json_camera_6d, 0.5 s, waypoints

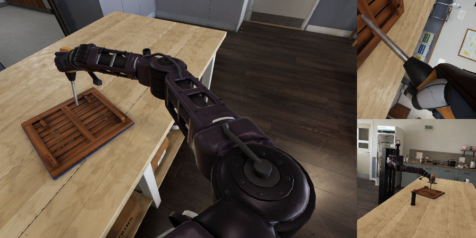R -398 -206 647, -26 -36 90, -95 24 -18, 0, tips 30 49 89, 17 31 70, 5 25 66, -7 21 63, -18 24 65. Base. Head -51 50. Camera 1298, 0 -64 -77
{"arm": {"position": [-0.398, -0.206, 0.647], "rotation": [0.151, 0.902, 0.404, -0.955, 0.240, -0.177], "gripper": 0.000, "thumb": [0.030, 0.049, 0.089], "index": [0.017, 0.031, 0.070], "middle": [0.005, 0.025, 0.066], "ring": [-0.007, 0.021, 0.063], "little": [-0.018, 0.024, 0.065]}, "base": [0.000, 0.000, 0.000], "head": [-0.886, 0.873]}

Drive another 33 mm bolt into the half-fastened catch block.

{"arm": {"position": [-0.379, -0.156, 0.647], "rotation": [0.069, 0.995, 0.075, -0.988, 0.079, -0.130], "gripper": 0.000, "thumb": [0.028, 0.062, 0.082], "index": [0.017, 0.036, 0.044], "middle": [0.004, 0.037, 0.041], "ring": [-0.008, 0.035, 0.041], "little": [-0.019, 0.033, 0.037]}, "base": [0.000, 0.000, 0.000], "head": [-0.885, 0.873]}
